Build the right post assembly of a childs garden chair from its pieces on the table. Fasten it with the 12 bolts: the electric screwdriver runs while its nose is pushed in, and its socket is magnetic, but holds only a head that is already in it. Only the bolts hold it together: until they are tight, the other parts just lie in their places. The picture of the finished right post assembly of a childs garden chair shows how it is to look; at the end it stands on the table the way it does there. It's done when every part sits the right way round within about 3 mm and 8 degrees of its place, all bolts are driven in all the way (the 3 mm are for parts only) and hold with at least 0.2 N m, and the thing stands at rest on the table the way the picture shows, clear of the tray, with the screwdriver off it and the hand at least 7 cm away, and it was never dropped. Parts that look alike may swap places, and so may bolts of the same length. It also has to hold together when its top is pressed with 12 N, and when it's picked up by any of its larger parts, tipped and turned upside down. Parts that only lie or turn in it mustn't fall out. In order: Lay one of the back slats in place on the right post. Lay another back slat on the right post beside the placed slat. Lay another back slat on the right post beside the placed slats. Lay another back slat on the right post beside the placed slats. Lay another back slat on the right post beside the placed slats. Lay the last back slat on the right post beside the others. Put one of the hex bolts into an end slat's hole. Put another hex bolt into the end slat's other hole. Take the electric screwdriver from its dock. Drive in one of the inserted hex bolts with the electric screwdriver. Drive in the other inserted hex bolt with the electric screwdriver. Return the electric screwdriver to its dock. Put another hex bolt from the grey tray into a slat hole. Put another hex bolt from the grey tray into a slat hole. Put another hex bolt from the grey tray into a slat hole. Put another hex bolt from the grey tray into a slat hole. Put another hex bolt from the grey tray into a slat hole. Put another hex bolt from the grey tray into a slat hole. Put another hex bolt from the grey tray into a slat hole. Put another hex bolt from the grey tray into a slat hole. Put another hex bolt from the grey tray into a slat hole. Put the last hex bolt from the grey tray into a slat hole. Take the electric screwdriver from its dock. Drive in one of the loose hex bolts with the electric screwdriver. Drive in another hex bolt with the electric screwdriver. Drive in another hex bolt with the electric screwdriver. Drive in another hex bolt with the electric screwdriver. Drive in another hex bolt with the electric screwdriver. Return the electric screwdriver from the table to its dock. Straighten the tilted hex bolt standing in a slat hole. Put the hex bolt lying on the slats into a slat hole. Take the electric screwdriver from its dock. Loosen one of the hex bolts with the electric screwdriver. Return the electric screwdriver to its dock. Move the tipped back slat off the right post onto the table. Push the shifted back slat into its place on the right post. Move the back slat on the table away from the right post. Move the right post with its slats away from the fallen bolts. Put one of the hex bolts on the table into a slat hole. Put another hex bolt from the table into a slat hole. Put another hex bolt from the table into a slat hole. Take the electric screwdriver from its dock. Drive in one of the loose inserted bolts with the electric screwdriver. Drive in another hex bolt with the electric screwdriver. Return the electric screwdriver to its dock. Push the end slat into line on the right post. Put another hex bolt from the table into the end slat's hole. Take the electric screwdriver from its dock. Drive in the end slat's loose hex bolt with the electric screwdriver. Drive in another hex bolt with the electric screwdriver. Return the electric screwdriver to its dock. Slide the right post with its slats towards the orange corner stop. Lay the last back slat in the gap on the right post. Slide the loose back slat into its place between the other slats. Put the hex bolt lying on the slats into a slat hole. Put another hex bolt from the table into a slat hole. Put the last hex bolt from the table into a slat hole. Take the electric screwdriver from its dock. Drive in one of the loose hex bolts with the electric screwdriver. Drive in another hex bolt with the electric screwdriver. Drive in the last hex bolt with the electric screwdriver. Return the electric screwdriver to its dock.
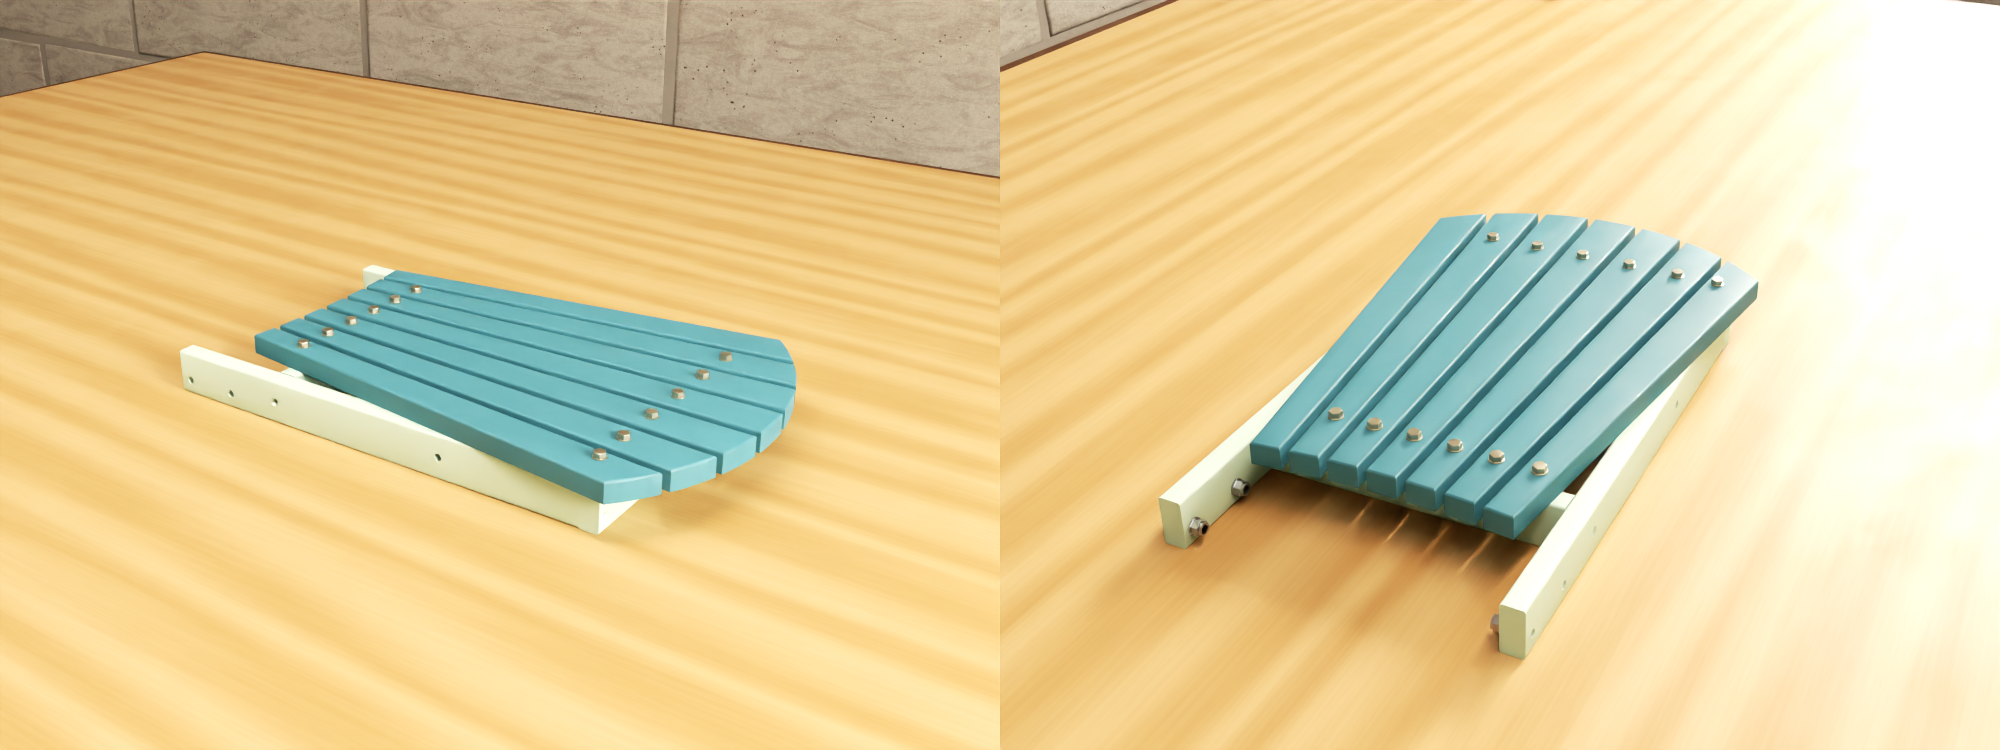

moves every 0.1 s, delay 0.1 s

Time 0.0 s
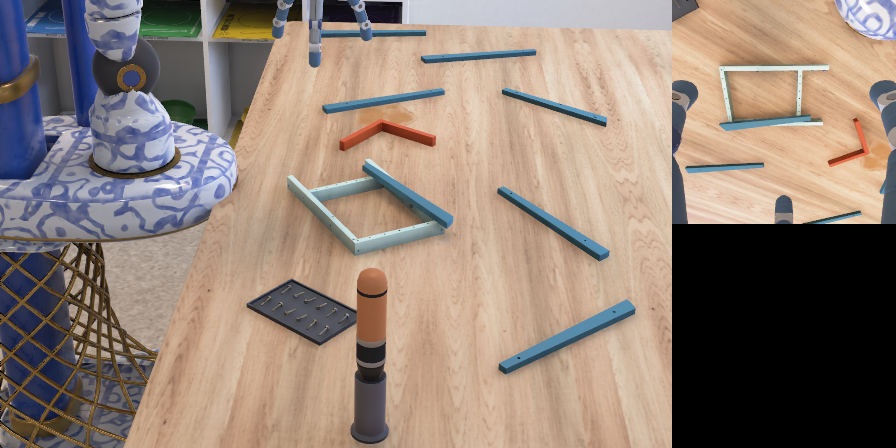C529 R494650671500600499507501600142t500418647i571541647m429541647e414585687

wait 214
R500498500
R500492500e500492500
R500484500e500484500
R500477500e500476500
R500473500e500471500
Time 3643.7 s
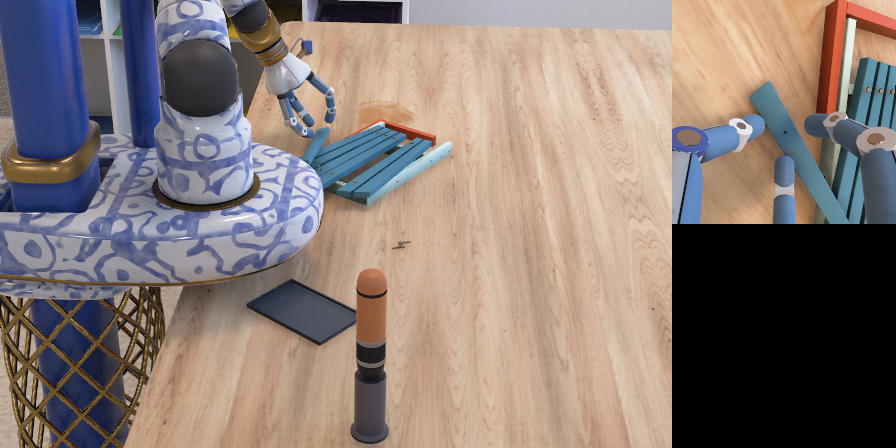C529 R490717741547588503544479413038t500473646i524514647m477514646e439601690

hold
hold
hold
hold
hold
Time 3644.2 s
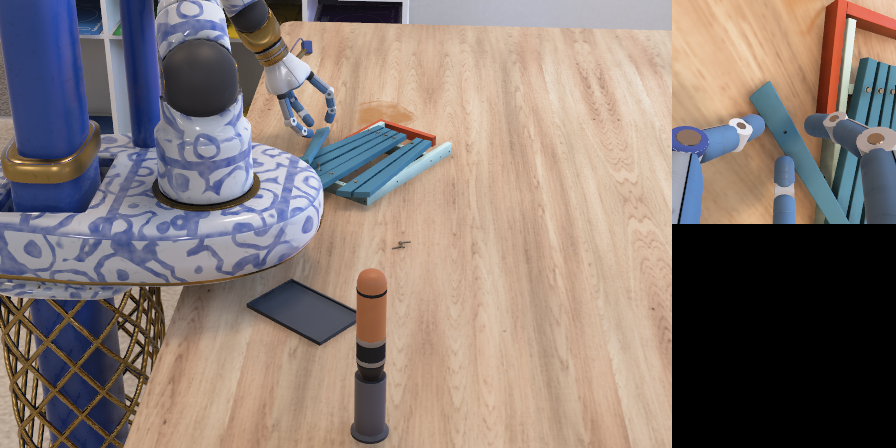C529 R490717741547588503544479413038t500473646i524514647m477514646e439601690

hold
hold
hold
hold
hold
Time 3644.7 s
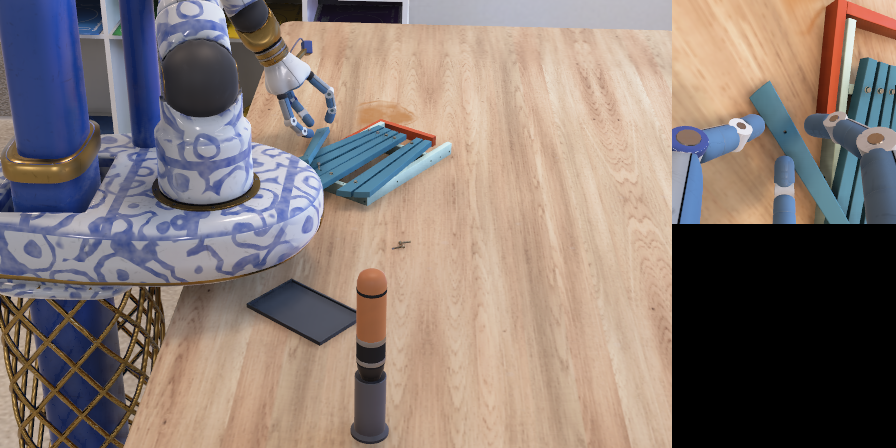C529 R490717741547588503544479413038t500473646i524514647m477514646e439601690

hold
hold
hold
hold
hold
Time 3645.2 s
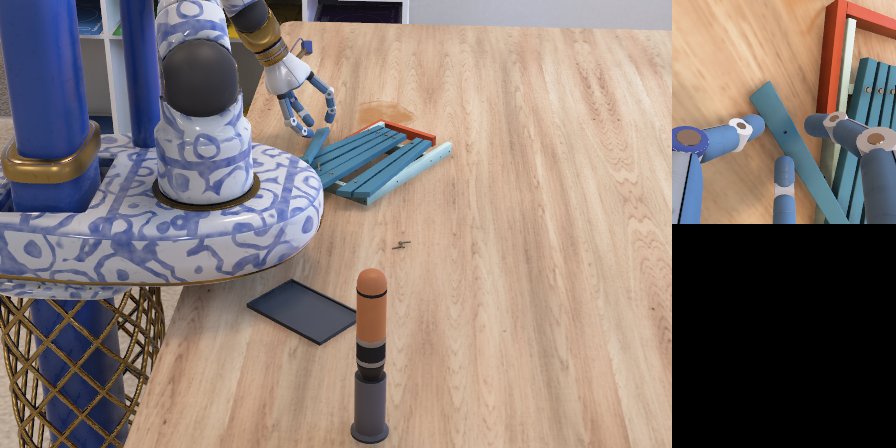C529 R490717741547588503544479413038t500473646i524514647m477514646e439601690

hold
hold
hold
hold
hold
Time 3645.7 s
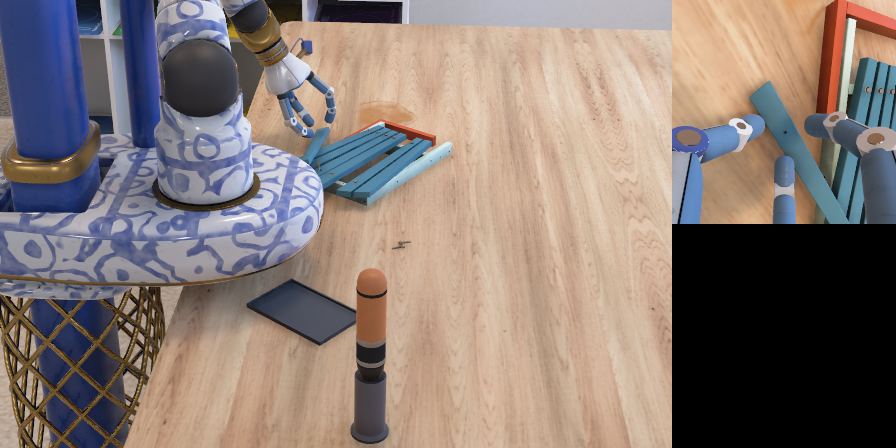C529 R490717741547588503544479413038t500473646i524514647m477514646e439601690

hold
hold
hold
hold
hold
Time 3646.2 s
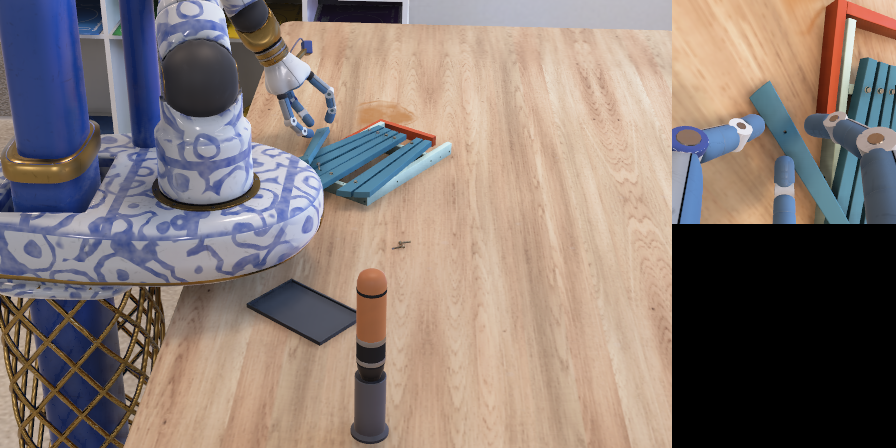C529 R490717741547588503544479413038t500473646i524514647m477514646e439601690

hold
hold
hold
hold
hold
